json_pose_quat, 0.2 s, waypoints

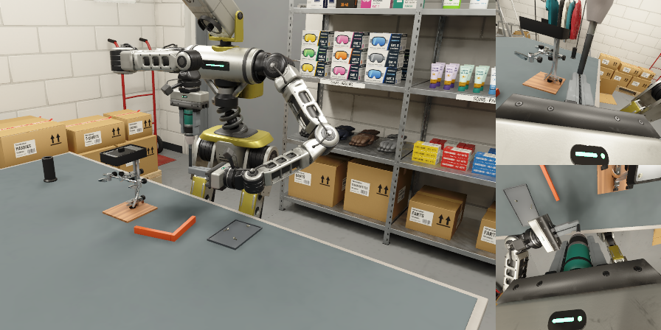R 383 80 265, 1 -1 -100, 0 -100 1, 34. L 383 89 135, 9 -100 1, -100 -9 0, 2. Base. Camera 1419 835 595, -83 -44 -33, -48 88 2
{"right": {"position": [0.383, 0.080, 0.265], "rotation": [0.003, 1.000, 0.000, 0.005], "gripper": 0.034}, "left": {"position": [0.383, 0.089, 0.135], "rotation": [0.480, 0.518, -0.476, 0.524], "gripper": 0.002}, "base": [0.000, 0.000, 0.000]}

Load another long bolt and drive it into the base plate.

{"right": {"position": [0.382, 0.080, 0.267], "rotation": [0.002, 1.000, 0.000, 0.004], "gripper": 0.000}, "left": {"position": [0.383, 0.089, 0.133], "rotation": [0.479, 0.520, -0.477, 0.523], "gripper": 0.000}}
